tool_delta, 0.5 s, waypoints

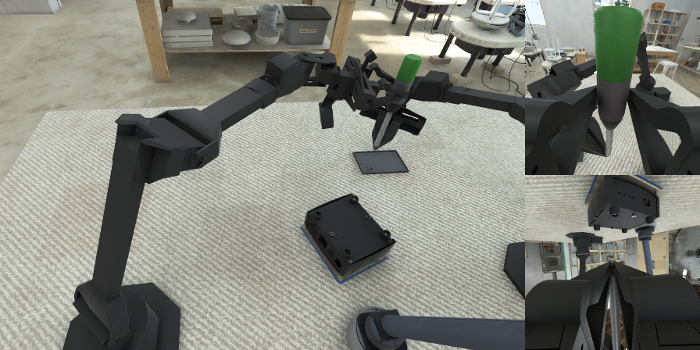R 294 445 531, -51 32 -80, 85 0 -53, 2. L 288 298 524, 99 17 -3, -3 -1 -100, 32. Camera 625, 3 73 68, 100 -5 0

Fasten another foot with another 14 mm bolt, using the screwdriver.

R504501502500500501499 L500501501500499500496
